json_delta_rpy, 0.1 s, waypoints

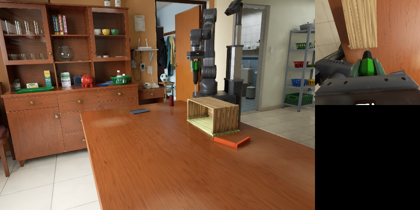R 259 322 1108, 0 0 -100, 97 26 0, 35. Base. Camera 626 1699 1210, -7 -97 -23, -100 8 -3

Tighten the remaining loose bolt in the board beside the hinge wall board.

{"arm": {"position": {"x": 6.3, "y": 1.2, "z": 1.5}, "rotation": {"roll": -0.2, "pitch": 0.1, "yaw": 0.3}, "grip": 0.00}, "base": {"forward": -0.1, "left": 0.1, "turn_left": 0.0}}
